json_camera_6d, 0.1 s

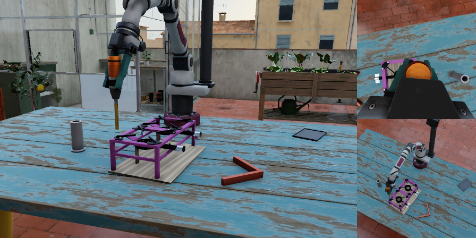R -183 -97 839, -24 96 -14, -85 -14 51, 34. Camera 364, 1 -97 -24
{"arm": {"position": [-0.183, -0.097, 0.839], "rotation": [-0.476, -0.241, -0.846, -0.846, -0.136, 0.515], "gripper": 0.034}}

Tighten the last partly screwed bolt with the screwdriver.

{"arm": {"position": [-0.183, -0.098, 0.840], "rotation": [-0.475, -0.242, -0.846, -0.847, -0.136, 0.515], "gripper": 0.000}}
